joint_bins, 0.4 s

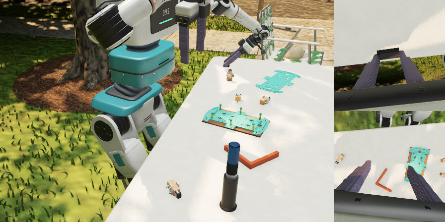R joints 107 48 -71 116 -60 106 -100, 337 -166 349, -5 13 -99, 6 99 13, 89. L joints 76 71 -124 42 -68 99 -19, 178 642 37, -67 -22 -71, 29 -96 2, 49. Torso joints 350. Base. Camera 742 -1046 658, -44 77 -47, 87 49 -1

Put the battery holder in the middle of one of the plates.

90 127 133 93 135 81 119 104 148 137 140 150 133 165 97 77 128 128 128 128
